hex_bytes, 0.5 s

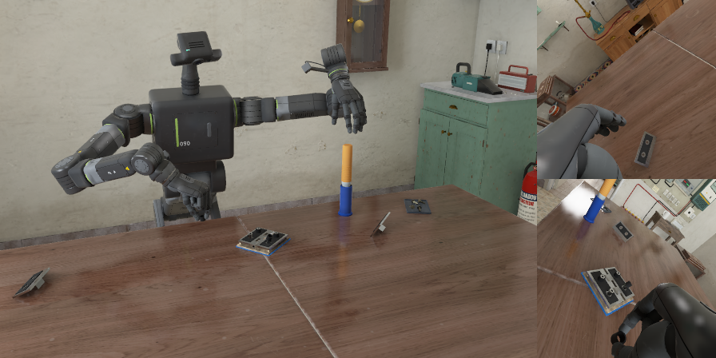R -200 570 1326, 16 99 0, 99 -16 -1, 4, tips 16 33 124, 16 58 126, 7 45 63, -10 43 56, -22 41 51. L 222 359 1518, 0 100 0, -33 0 94, 96, tips 15 12 123, 21 -106 124, 4 -106 125, -13 -107 122, -28 -104 102. Base. Camera 671, -1 33 94, 100 2 0

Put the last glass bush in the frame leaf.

8AEC259D57B180F7F2FFF8008008008008008008008008008008008008008008007FC801801800800800000800800800800800800800800800800800800800800800800800800
